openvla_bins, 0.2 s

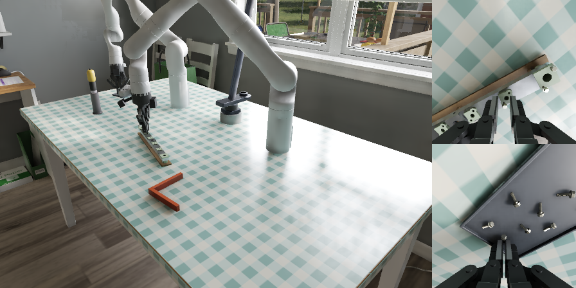R -552 -303 1864, 7 99 14, 98 -9 16, 2. L -285 -73 1317, 2 89 46, 4 -46 89, 15. Camera 1339, -1 -90 -44

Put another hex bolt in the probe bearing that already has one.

129 118 121 129 116 127 0 128 120 124 132 120 126 45
